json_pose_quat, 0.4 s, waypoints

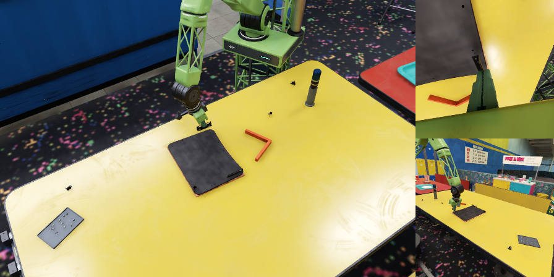R 726 102 809, -26 16 -95, -50 -87 -1, 0. Base. Camera 1672 758 1971, -56 -38 -73, -53 84 -3
{"arm": {"position": [0.726, 0.102, 0.809], "rotation": [0.047, -0.955, 0.252, 0.149], "gripper": 0.000}, "base": [0.000, 0.000, 0.000]}

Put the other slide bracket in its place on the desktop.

{"arm": {"position": [0.724, 0.104, 0.801], "rotation": [0.046, -0.953, 0.259, 0.150]}}
